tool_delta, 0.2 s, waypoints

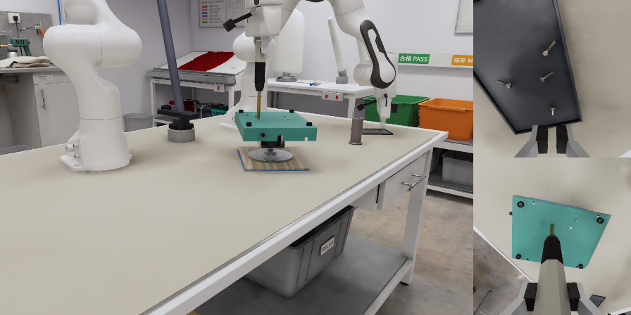R 70 11 1159, 4 100 1, -28 0 96, 28. L 619 306 1622, 5 100 -1, 26 0 96, 8. Camera 345, 0 28 96, 100 -2 0

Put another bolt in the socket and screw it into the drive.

R502499507500500501472 L498501520501502500510
